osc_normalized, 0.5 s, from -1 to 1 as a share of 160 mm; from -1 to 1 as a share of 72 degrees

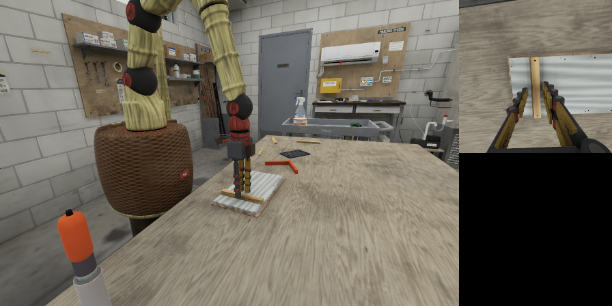R 472 -37 810, 0 0 -100, 8 100 0, 35. Base. Camera 720 -636 1141, -41 86 -29, 91 42 -3

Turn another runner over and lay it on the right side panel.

[0.094, -0.328, 0.242, 0.003, 0.004, -0.144, 0.32, 0.000, 0.000, 0.000]
